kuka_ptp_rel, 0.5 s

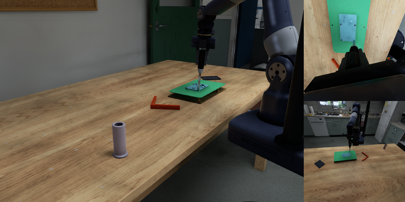R joints 6 27 87 1 63 46, 508 -40 182, 7 1 -100, -78 -62 -6, 28. Torso joints 430. Base. Camera -385 862 417, 78 -53 -33, -57 -82 -1

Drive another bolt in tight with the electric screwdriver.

PTP_REL {A1 -0.63, A2 3.49, A3 -5.22, A4 -0.72, A5 5.64, A6 0.99}
GRIP(0.0)
